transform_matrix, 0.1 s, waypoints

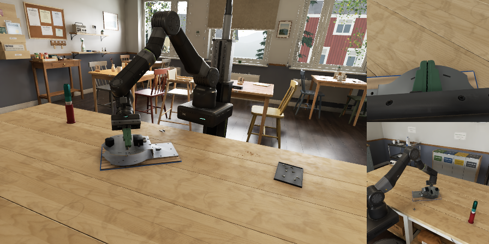R 723 30 852, 48 60 -64, 78 -63 0, 0. Base. Camera 1258 608 1227, -80 -50 -34, -55 84 5
matrix: 0.406 0.779 0.478 0.723 0.499 -0.627 0.598 0.030 0.766 -0.004 -0.643 0.852; gripper: 0.000
base: 0.000 0.000 0.000

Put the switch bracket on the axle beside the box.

matrix: 0.404 0.779 0.480 0.723 0.501 -0.627 0.596 0.029 0.766 0.000 -0.643 0.845
